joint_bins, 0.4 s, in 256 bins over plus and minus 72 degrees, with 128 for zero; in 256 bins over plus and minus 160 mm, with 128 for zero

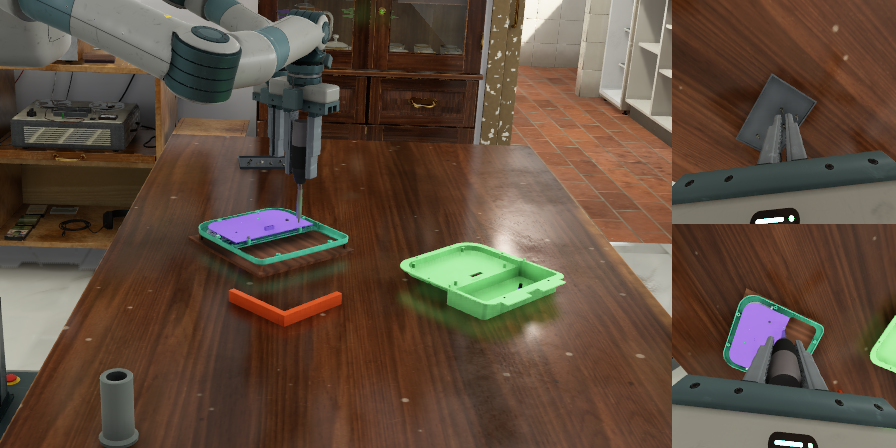R joints 70 31 -79 101 -106 94 14, 594 -134 147, -1 0 -100, 81 -59 0, 35. L joints 61 61 -85 101 -108 73 89, 542 400 36, 0 -1 -100, 72 -69 1, 7. Torso joints 762. Base. Camera 567 -1876 654, 5 94 -33, 100 -4 4

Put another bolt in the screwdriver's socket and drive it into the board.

128 127 128 127 127 127 128 51 128 128 128 128 128 128 128 16 128 128 128 128
